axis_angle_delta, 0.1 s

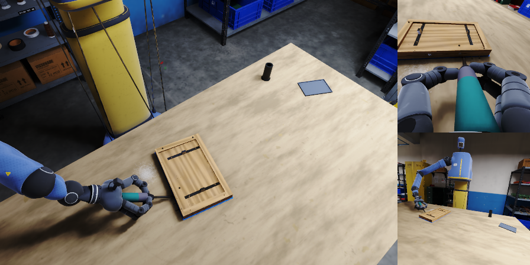R 706 -252 50, 35 76 -55, 92 -39 4, 16, tips 0 -20 157, 15 19 159, -15 19 158. Base. Camera 1115 -348 954, -47 37 -80, 61 79 1

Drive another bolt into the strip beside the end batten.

position: 0.0 0.2 0.1; rotation: -0.19 -0.75 0.64 3.1; gripper: 0.1; thumb: 0.0 1.2 -0.7; index: 0.0 -0.9 -0.4; middle: 0.0 -1.1 -0.6
base: 0.0 0.0 0.0
